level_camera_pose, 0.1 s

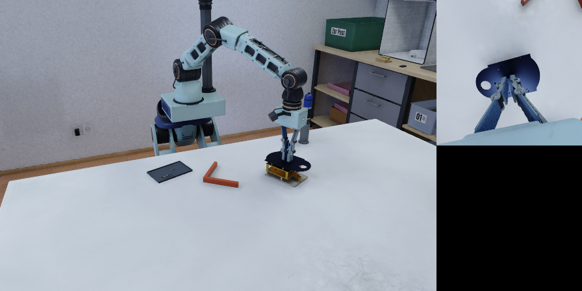R 246 573 1119, 0 100 0, -73 0 69, 7. Base. Camera 663, 0 43 90, 100 1 0
R562643530500600500427500569007 B500500500

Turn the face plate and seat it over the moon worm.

R562644530500600500427500569022
